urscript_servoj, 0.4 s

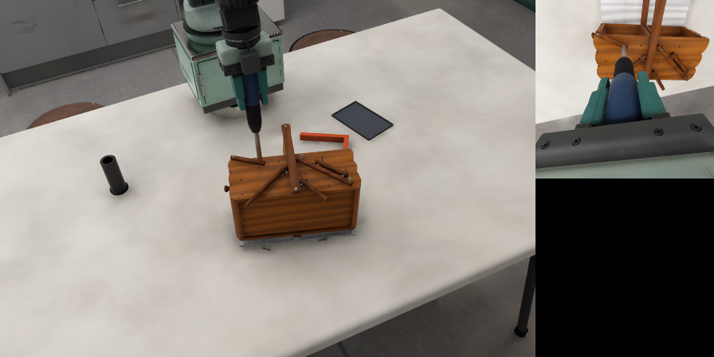R joints 6 20 -3 105 2 50 -5, 461 -94 332, 8 0 -100, 9 100 1, 35. Camera 1240 -337 920, -67 22 -70, 39 92 -8
servoj([0.1020, 0.3494, -0.0486, 1.8349, 0.0321, 0.8775, -0.0798])
rq_move(161)

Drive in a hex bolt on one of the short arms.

servoj([0.1051, 0.3515, -0.0460, 1.8330, 0.0381, 0.8828, -0.0845])
rq_move(254)
